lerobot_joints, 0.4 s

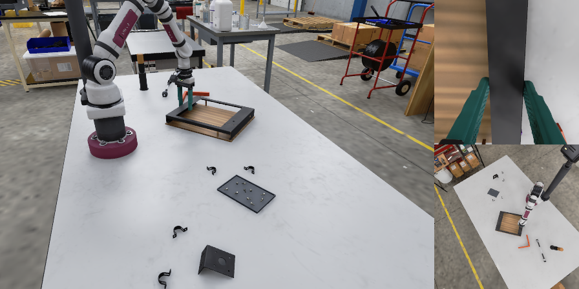R joints -31 38 111 -9 36 -17, 322 192 41, -1 0 -100, -62 79 1, 42. Camera 53 -998 575, 29 81 -52, 94 -33 1
{"j1.pos": -30.6, "j2.pos": 37.7, "j3.pos": 111.4, "j4.pos": -8.6, "j5.pos": 36.1, "j6.pos": -17.3, "grip.pos": 52}

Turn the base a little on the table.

{"j1.pos": -30.5, "j2.pos": 37.5, "j3.pos": 111.4, "j4.pos": -8.4, "j5.pos": 36.1, "j6.pos": -16.6, "grip.pos": 72}
